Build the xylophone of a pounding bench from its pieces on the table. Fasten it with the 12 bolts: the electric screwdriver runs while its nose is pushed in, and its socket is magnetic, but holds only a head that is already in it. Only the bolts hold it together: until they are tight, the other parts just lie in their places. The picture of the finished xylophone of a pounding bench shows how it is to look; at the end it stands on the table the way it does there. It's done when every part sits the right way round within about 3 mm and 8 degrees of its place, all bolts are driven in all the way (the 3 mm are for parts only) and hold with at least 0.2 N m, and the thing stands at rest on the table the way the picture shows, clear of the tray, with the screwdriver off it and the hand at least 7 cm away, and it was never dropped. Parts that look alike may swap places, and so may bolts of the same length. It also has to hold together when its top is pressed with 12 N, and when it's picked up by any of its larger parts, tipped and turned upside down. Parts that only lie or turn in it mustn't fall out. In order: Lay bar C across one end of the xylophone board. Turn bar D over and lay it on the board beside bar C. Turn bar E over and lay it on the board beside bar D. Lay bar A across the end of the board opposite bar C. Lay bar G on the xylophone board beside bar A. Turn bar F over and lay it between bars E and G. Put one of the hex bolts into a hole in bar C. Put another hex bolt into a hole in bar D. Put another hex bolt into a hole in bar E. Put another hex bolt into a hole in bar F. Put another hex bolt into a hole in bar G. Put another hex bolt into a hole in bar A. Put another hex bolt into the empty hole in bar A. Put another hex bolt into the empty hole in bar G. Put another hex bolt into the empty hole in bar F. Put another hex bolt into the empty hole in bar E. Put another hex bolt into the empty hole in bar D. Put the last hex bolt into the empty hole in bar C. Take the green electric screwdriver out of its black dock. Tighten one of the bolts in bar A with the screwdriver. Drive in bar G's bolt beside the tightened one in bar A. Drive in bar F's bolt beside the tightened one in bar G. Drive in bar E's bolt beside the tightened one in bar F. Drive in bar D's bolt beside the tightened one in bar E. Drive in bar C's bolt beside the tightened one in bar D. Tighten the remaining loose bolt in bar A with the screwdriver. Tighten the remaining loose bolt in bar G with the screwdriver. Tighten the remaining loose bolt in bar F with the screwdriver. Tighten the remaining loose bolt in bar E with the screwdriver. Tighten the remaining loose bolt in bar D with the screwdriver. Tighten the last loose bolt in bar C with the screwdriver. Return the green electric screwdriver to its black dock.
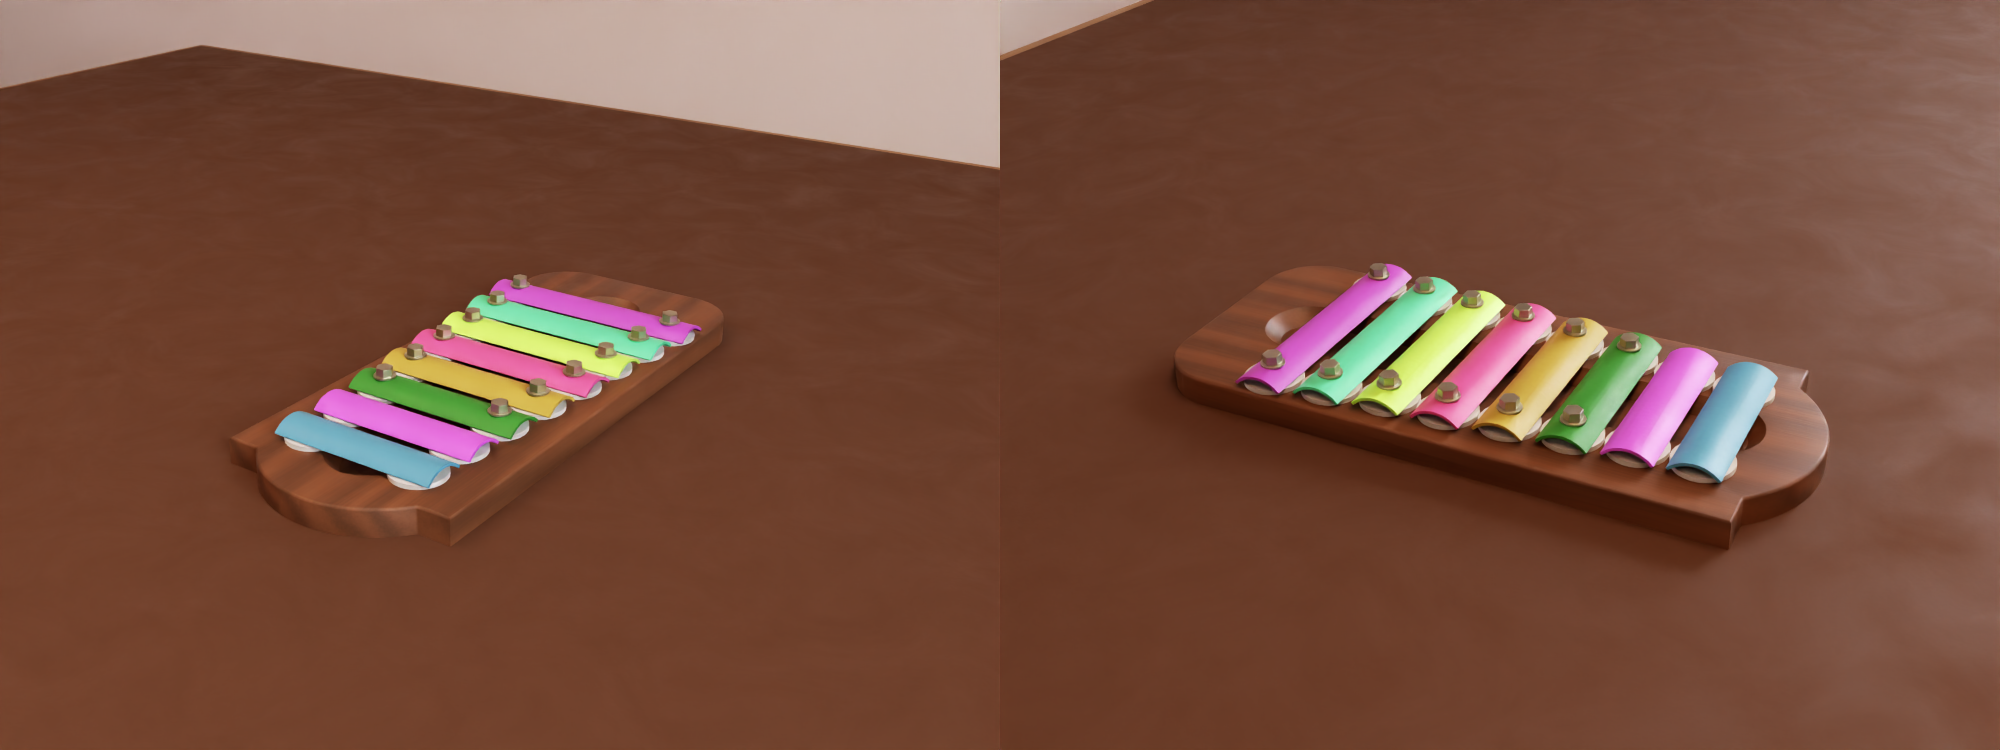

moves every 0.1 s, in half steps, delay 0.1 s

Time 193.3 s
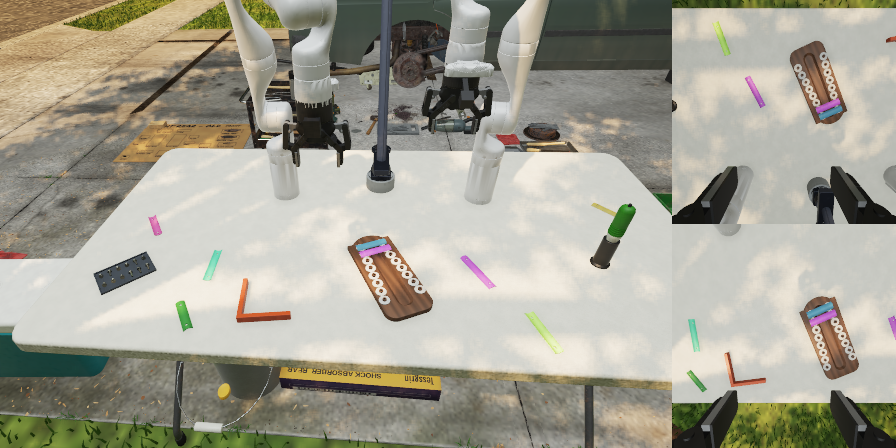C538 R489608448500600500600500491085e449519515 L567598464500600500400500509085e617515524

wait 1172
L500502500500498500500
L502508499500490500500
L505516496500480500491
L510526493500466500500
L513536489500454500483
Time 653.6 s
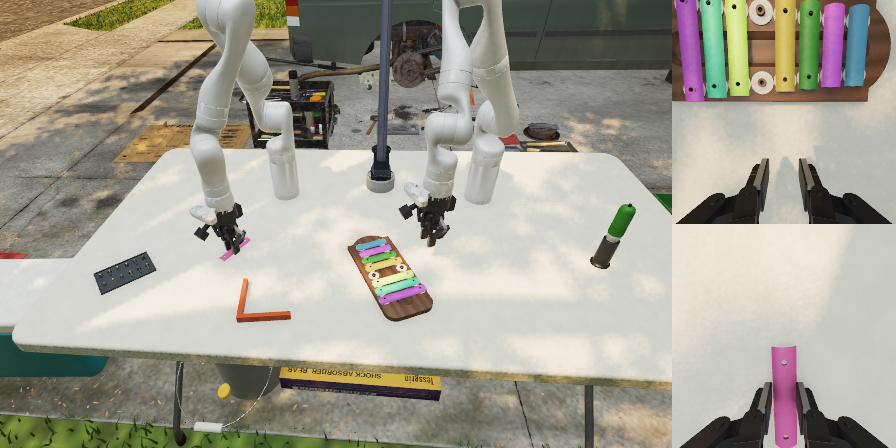C538 R422688469500600500420500559024e447535484 L560674459497600499467500594030e575528501

R567502456500518500500
R569500455500518500500
R569500455500520500500
R569500455500520500500
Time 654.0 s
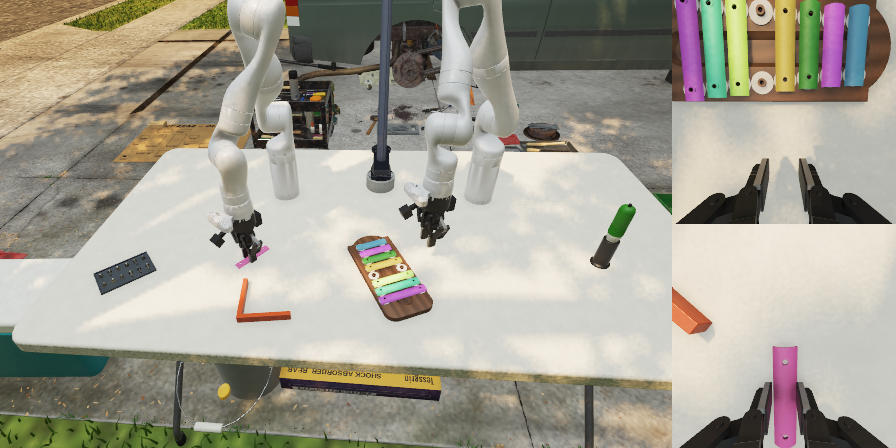C538 R434688462500600500428500569024e463537482 L560674459497600499467500594030e575528501

R570502457500518500500
R568502458500518500500
R569502455499520498500
R567502454499520498500
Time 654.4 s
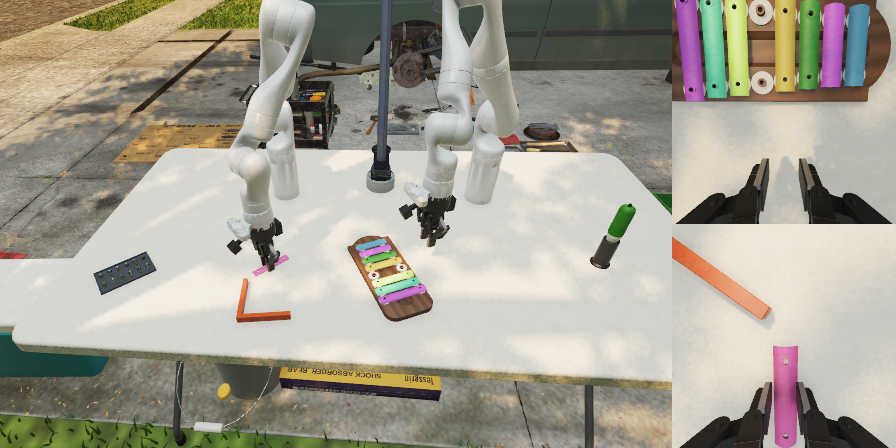C538 R449688453499600500438499579024e478540481 L560674459497600499467500594030e575528501

R567500456500520500500
R569500455500518500500 L497500499
R569500455500518500500 L490498494
R568502453500520500500 L478496486500502500503
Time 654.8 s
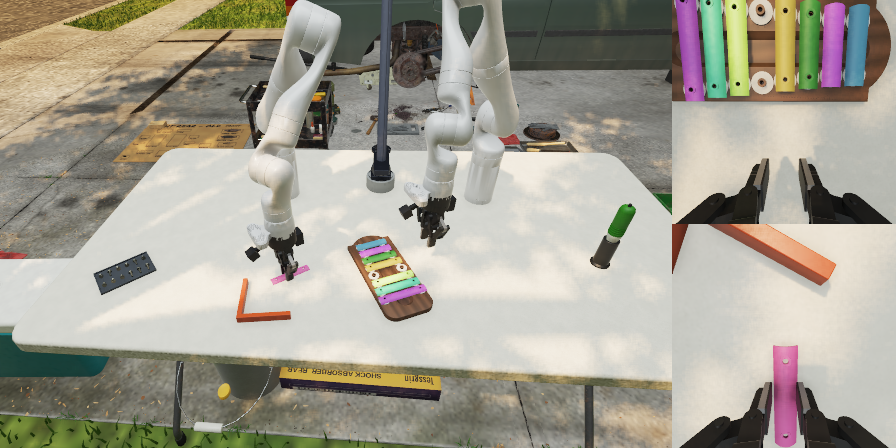C538 R465688442500600500452500588024e491545482 L560674459497600499467500594030e575528501

R567502456500520500500 L461492475500502500503
R566502457499520498500 L445492465500504500503
R560502459499518498500 L430494457500504500496
R552500465500514500500e539528503 L421498452500506500500
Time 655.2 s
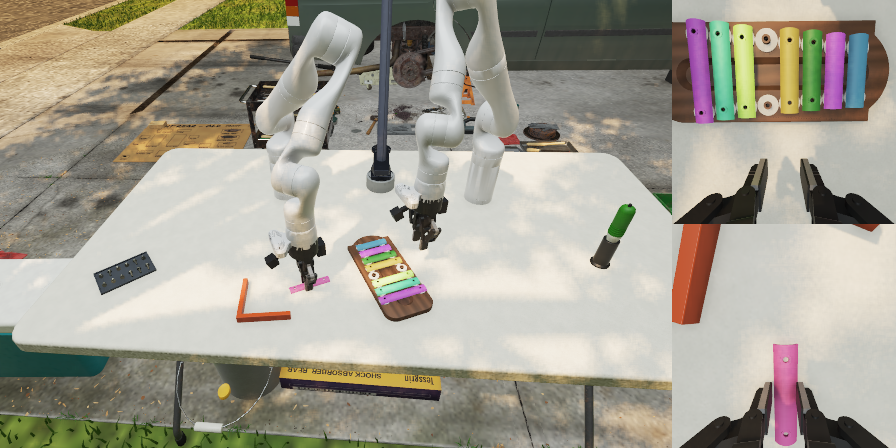C538 R477688434500600501464499593024e501551482 L554673455496600499468500595033e571530501

R540502476500510500500 L417500449
R523498484498506501504 L420506450500504500500
R507488492500504500500 L422512454500504500500
R497476495 L424516459501504502500
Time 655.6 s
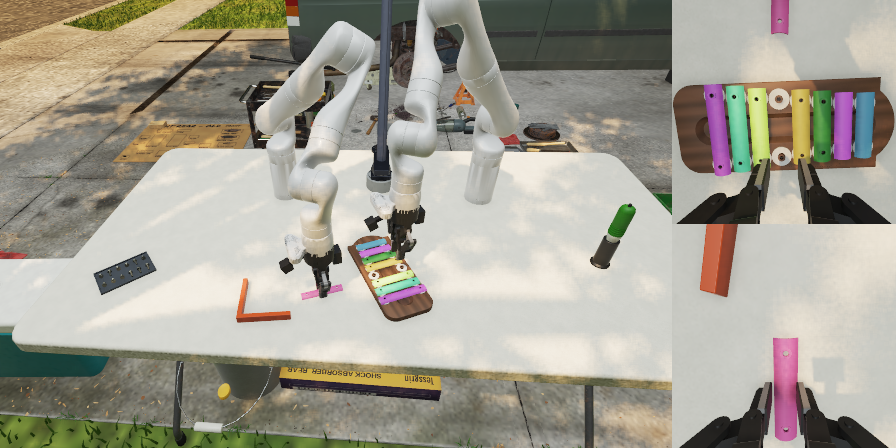C538 R487688428499600501474499596024e508556483 L536672444497600499472500596028e561538496

R469472491499500498500 L430520467
R446478486500500496500 L439522476500502500500
R429488483502500495500 L445524483
R433494482502500495500 L444522485
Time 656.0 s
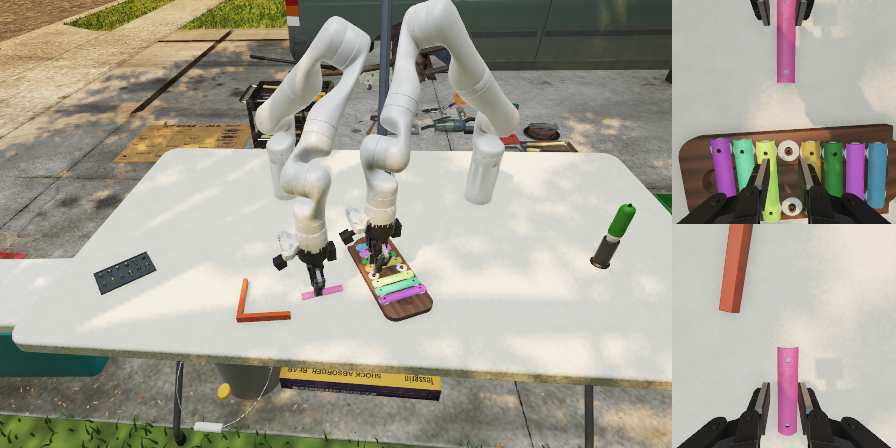C538 R482683426501600500474500597028e503553482 L521676437497600500474500596028e552547491

R448498485 L447522484
R464500491499500498500 L449522487
R485502496 L460518486
L471512492
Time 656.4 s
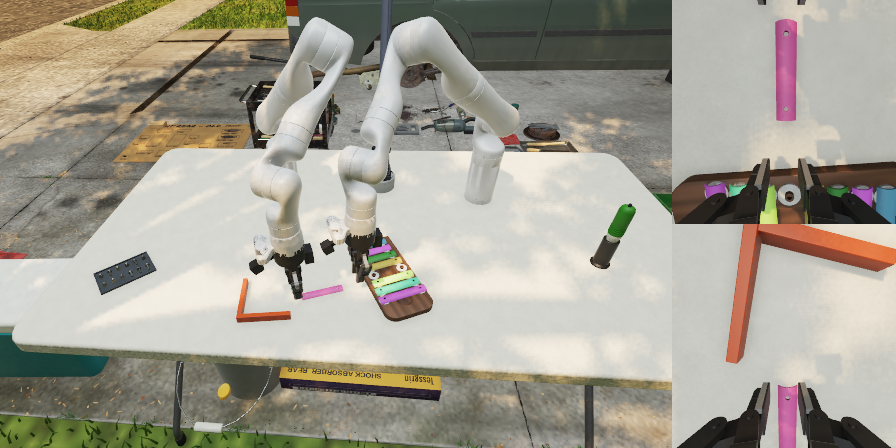C538 R471682423504600501474500597028e495552477 L510681433497600500474500597028e545556489

hold
L496502500
hold
hold
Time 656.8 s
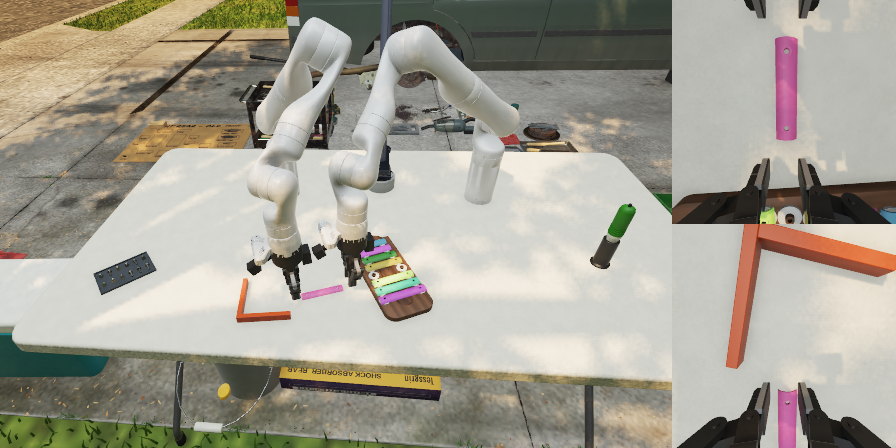C538 R470683422504600501474500597028e494552476 L506682432497600500474500597028e543559488

R500500500
hold
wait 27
R500500500500500500480 L499500498500500500480
R499504503 L497504499
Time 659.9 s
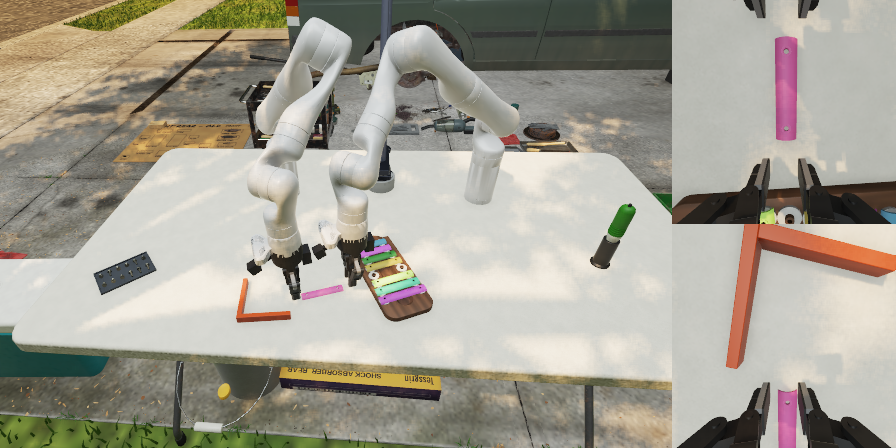C538 R470683422504600501474500597028e494552476 L506683433497600499474500597028e544558488

R495510504500502500500 L495510503
R496518506 L493518504500502500500
R498522505 L493522504
R499520503e506514490 L498522501
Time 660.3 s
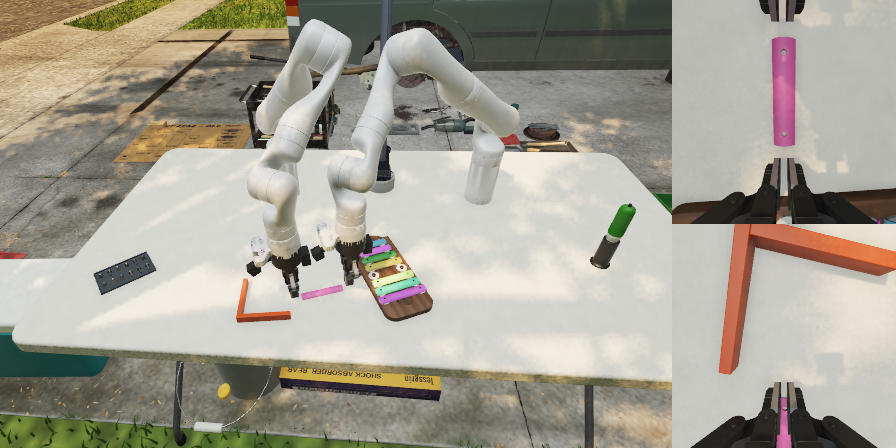C538 R470684423504600501475500597006e494553476 L505684433497600500474500597007e543560488

R498516501 L498518501
R505508502 L495508498
R511504504 L492502497
R510500502 L492500497
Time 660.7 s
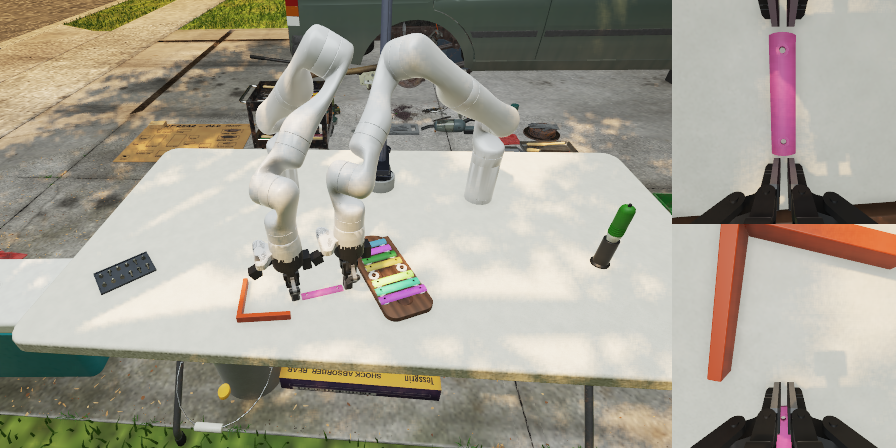C538 R470688424504600501475500597006e495555474 L504688433497600500475500597007e541562487

R508500503 L493502499
L493500499
R507498501 L493498499
R506492499 L493492499
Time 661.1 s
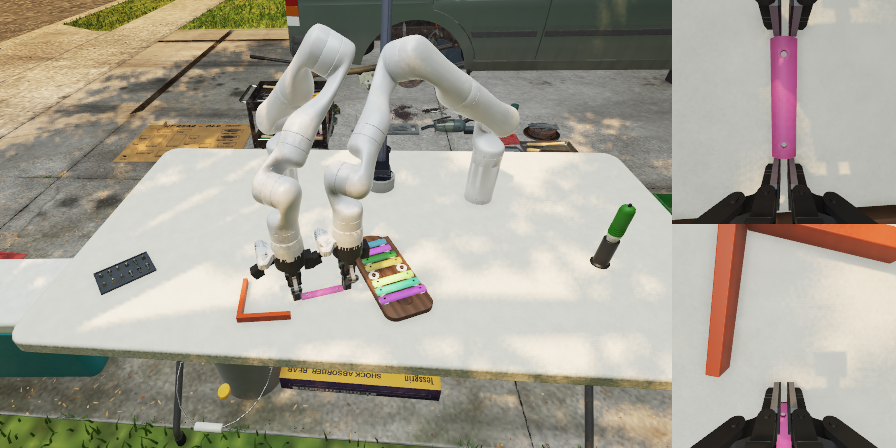C538 R471688424503600501475500597006e496555475 L503688432497600500474500597007e541563487

R506486499 L495486498
R506482499 L493480499
R507484501 L493480499
R507490501
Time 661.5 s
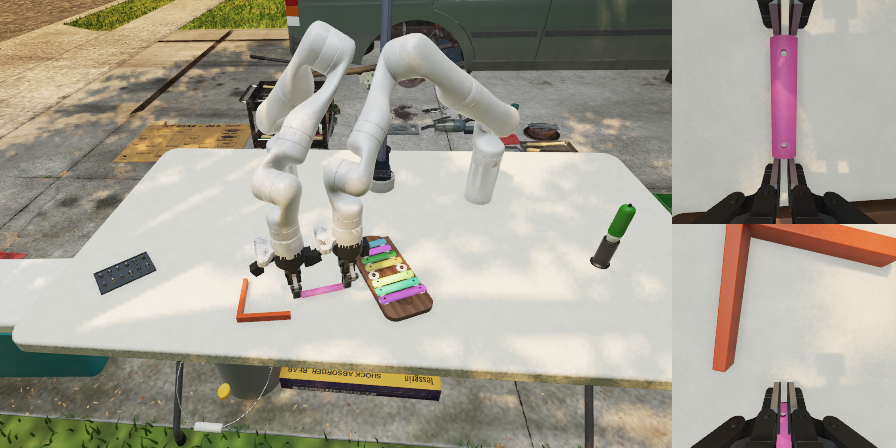C538 R471685424503600500475500597006e496554476 L503686432498600500474500597007e541562487

R507496501
L494496501
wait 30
R507496501 L494492501
R507488501 L496484500
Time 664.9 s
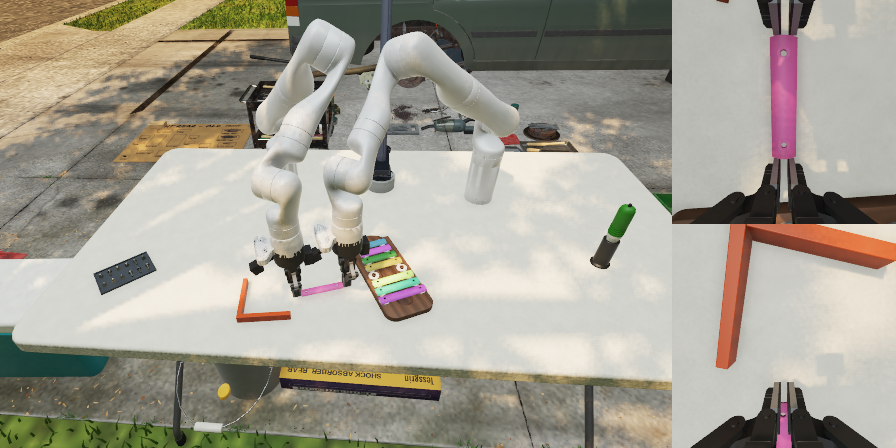C538 R471685424503600501475500597006e496553477 L503685432498600500475500597007e541561487

R514478502 L503474501
R528472506 L516468505
R546474513501498497500 L533472513499498503500
R566484517502496499500 L550482520
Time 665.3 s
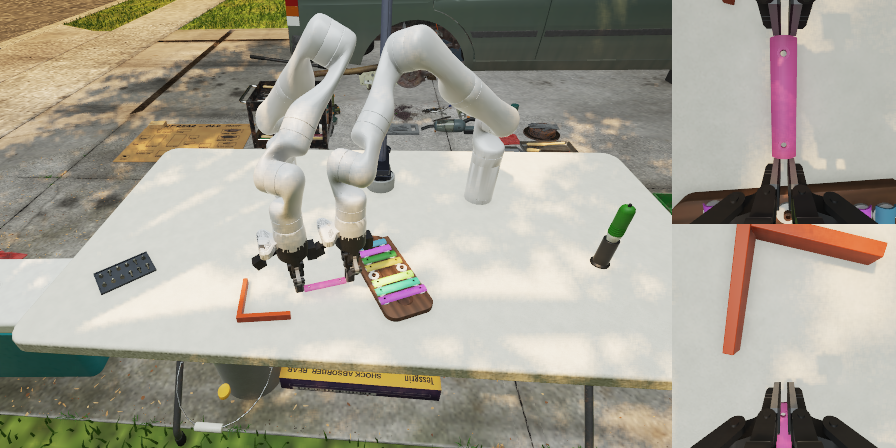C538 R474680425503600500475500597006e497551479 L507680433498600500474500597007e543558489

R581494520502496499500 L566494525501496502500
R591500522500494500500 L574496528501496502500
R590500525499494498500 L574494528499496503500
R591500527e544502539 L576494527498496501500
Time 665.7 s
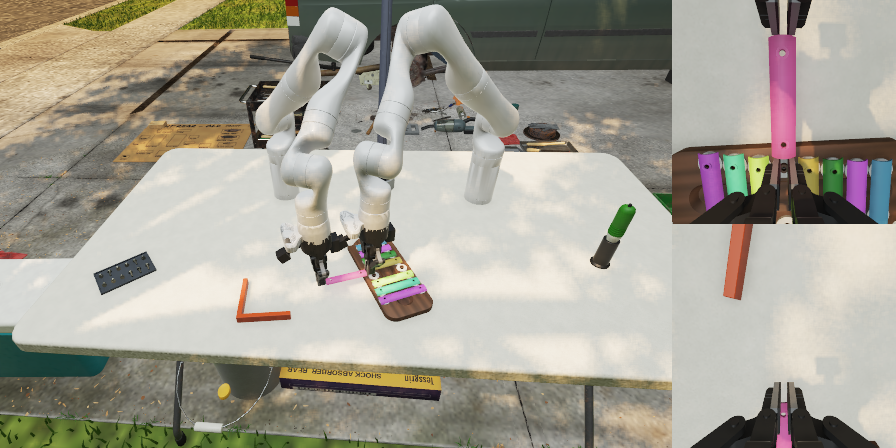C538 R489679429503600501472500596006e504549486 L521679438497600500472499596007e550549491

R590498525501496497500 L574496528500496500500
R590500525502494499500 L573496526500496500500
R585502523500494500500 L568498525500496500500
R573506522 L556500524
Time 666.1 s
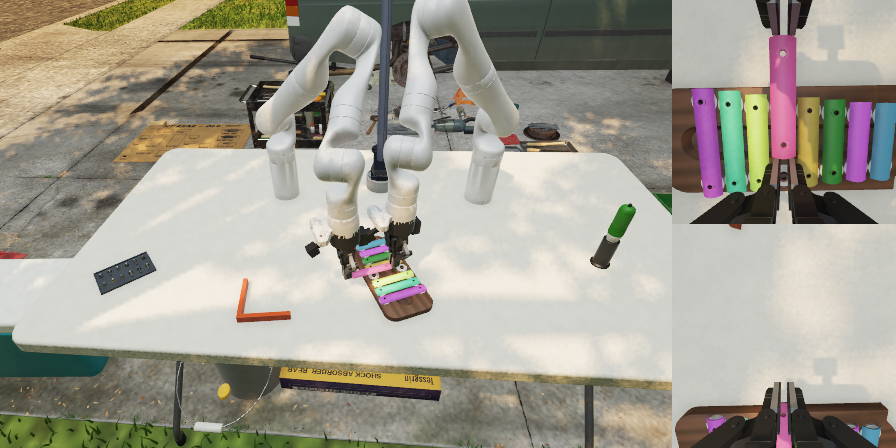C538 R504679433503600501470500595006e512550493 L536679443497600500469499595007e558541493

R557508516501496497500 L542504517
R541512511 L525508510
R528512506 L513510503
L501506502
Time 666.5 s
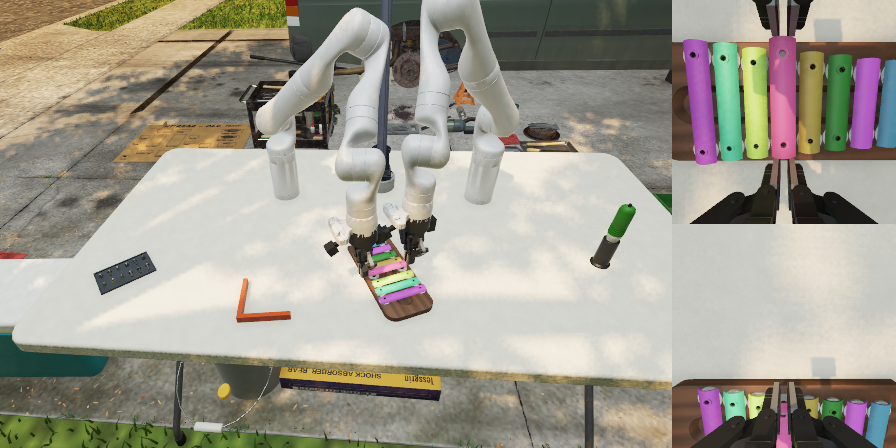C538 R515681436503600502467500595006e517552497 L547681447497600500467499595007e563538493

R511502504499500498500 L497500499498500501500
hold
hold
R507498501 L493498499
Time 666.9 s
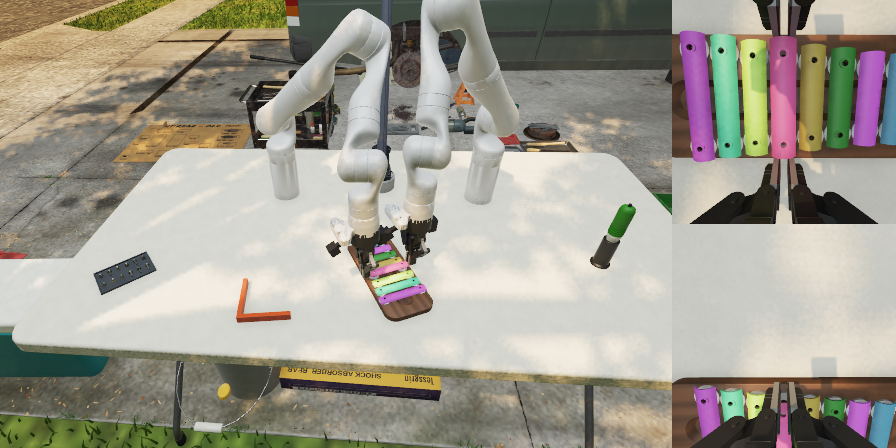C538 R516682436503600501468500595006e518552497 L547682447498600499467500594007e563538493

hold
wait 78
L493500499
R506502504 L492502497
R506506504 L493504499
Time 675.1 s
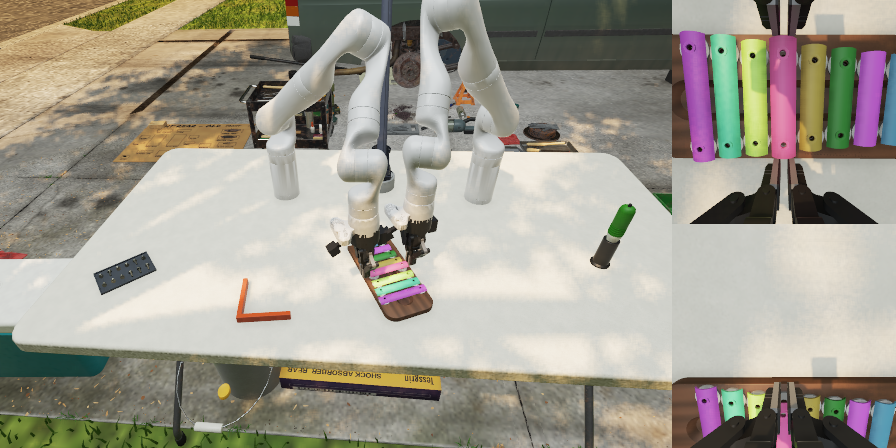C538 R516682436503600501468500595006e518552497 L547682447498600499467500594007e563538493

R506508504 L493504499
R506508504 L493504499
R507506501 L494504496
R507506501 L494504496499500503500
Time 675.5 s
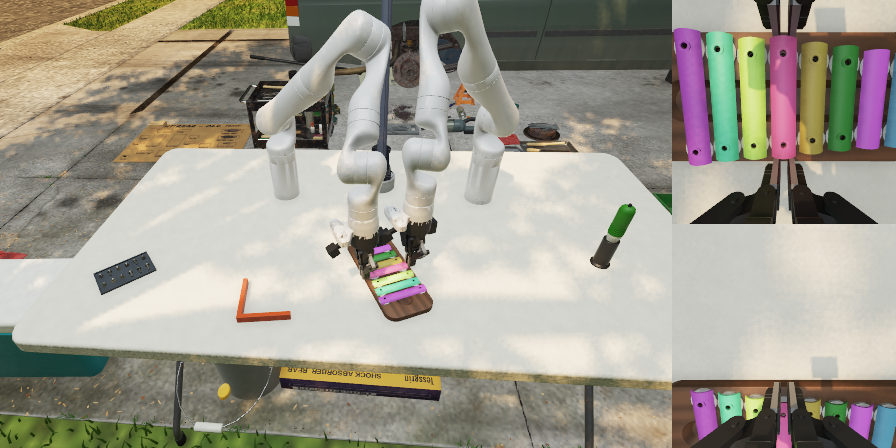C538 R516683436503600501468500595006e518553497 L547683447498600499467500594007e562539492

R508504503
L493500499
R506500504 L495498498
R505500502 L497498499
R503500501 L498498501
